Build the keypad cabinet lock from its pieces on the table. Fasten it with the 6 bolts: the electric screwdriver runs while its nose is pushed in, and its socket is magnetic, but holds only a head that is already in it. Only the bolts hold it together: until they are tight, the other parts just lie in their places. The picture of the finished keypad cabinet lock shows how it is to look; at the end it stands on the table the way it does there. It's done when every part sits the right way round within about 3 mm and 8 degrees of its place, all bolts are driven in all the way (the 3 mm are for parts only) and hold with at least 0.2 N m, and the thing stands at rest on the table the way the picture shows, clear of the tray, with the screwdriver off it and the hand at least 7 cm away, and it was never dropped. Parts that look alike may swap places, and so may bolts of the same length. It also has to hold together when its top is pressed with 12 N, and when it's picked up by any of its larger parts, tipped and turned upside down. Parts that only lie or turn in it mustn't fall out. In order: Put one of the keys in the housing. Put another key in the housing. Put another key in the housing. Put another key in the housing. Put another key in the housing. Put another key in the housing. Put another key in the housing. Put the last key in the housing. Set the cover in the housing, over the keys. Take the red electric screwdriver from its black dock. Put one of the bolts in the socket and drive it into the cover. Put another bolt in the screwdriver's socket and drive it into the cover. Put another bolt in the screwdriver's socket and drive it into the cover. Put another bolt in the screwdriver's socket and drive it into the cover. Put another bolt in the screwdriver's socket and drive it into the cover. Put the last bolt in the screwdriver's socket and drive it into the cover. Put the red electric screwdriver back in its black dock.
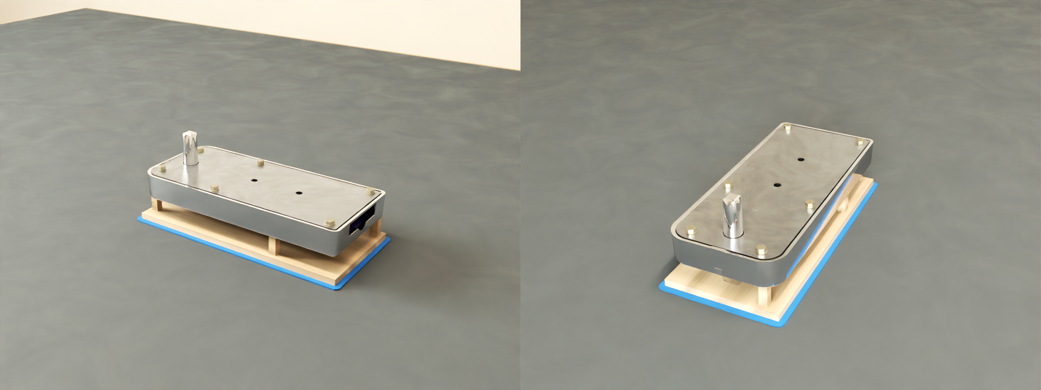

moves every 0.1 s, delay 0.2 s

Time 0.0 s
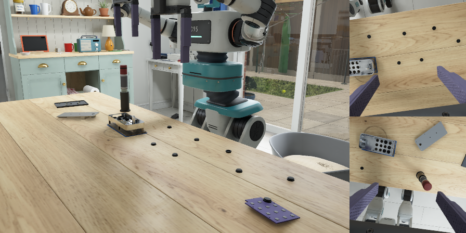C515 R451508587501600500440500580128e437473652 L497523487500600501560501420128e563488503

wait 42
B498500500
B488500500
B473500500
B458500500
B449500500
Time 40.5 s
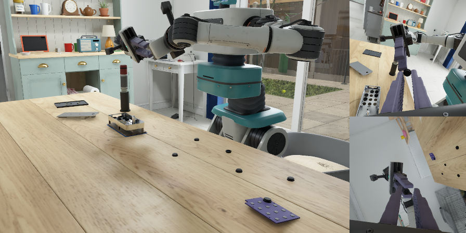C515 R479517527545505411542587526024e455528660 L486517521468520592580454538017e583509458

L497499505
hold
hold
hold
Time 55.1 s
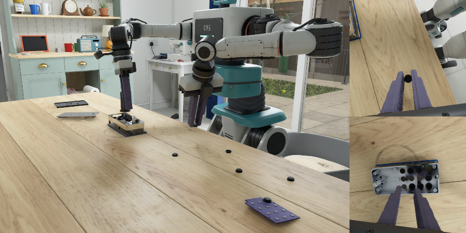C515 R458569540514597483470521593027e451501627 L516574508487591539590494544017e596507459

R508474498487504489500 L490470503518495502500
R509474498487504489503 L489471503517495502500
R510473498486504489500 L488471503517495503500
R510473498486503489500e500507526 L487471503517495503500
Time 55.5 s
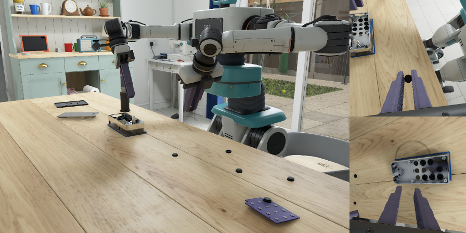C515 R462558539528588462481544588027e449504639 L511560509480577561587485548017e600506460

R510474498486503489500 L487470503517494503500e501499500
R510473497486504489495 L486470504517495503500
R511473497487504489500 L486470504517495503500
R511475497487503488500 L486472504517495502500
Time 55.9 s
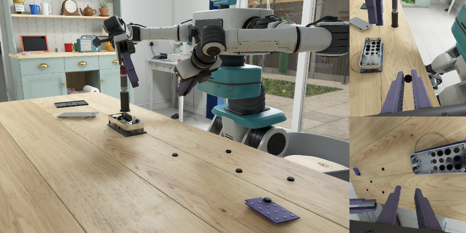C515 R466545538539572443495564577030e450507651 L505546510471558576584476550017e600506460

R511474497486503489500 L485471503517494503500
R512473497486504489500 L484471505517494503500
R513473496486504489500 L484471505517495503500
R513473495486503489500 L483472505517495503500
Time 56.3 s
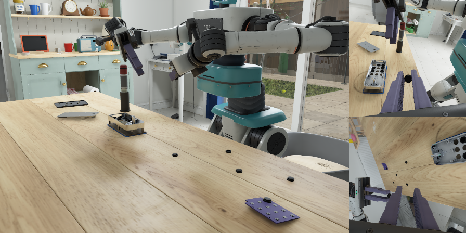C515 R471533537546551427511578562025e451513659 L499534512462535586581467549017e599507460

R512474494486503489500 L482473507517495503500
R513475492486504489500 L482473509517495503500
R514477490486504489500 L482475510517494503500
R514479488486503489500 L482478513517494503500
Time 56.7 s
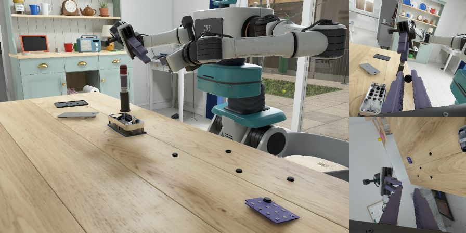C515 R477522534548527416528586544025e454520663 L491521515455510588579458545017e596509459

R514483485487503490500 L483482515516495502500
R511489484490503492500 L487489515513496502500
R508494486493502494500 L491494513508497502500e494504500
R504498492496501497500 L496498507504499501500
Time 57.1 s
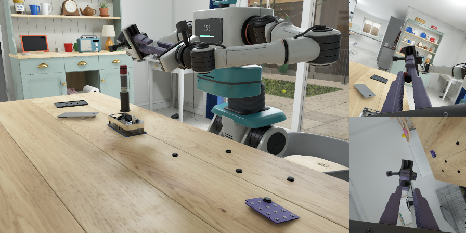C515 R483514528546504411543587526025e456530661 L484513521448488585577451540017e593513459

L499500503
hold
hold
hold
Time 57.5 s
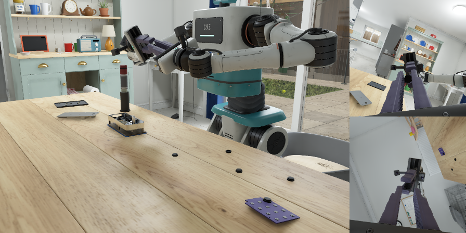C515 R484514526545500411545586522025e457532659 L482513523447485584577450539017e592513459

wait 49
R501500498
R502500495
R503500493
R503500493
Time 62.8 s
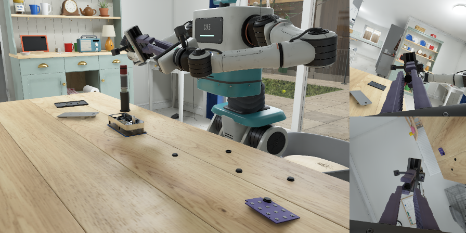C515 R484514525545500411545586523025e457532658 L482513523447485584577450539017e592513459

R502500496
hold
L500500500
R500500500500500500488
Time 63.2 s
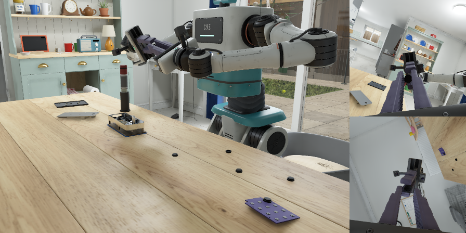C515 R485514523545500411545586522025e456532657 L482513523448485584577450539017e592513459

hold
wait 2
R501500499500500500494
hold
hold
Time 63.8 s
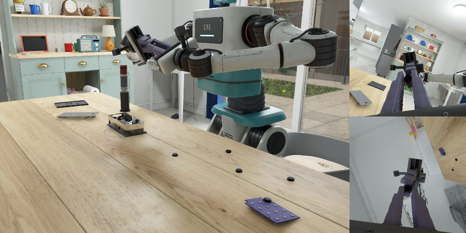C515 R485514523545500411545586522017e456532657 L483513522448485584577450539017e592513459

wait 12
L500500501500500500514
L500500501500500500510
hold
hold
hold
L499500500
